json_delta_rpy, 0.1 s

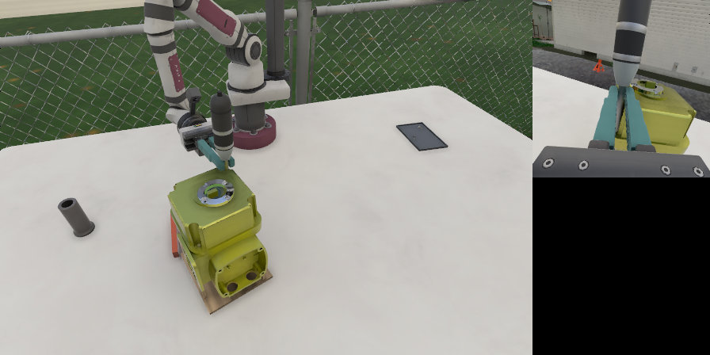R 397 -114 206, 94 34 1, 34 -94 8, 10. Camera 866 -125 561, -74 15 -65, 22 97 -4

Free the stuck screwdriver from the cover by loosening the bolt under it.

{"arm": {"grip": 0.28}}
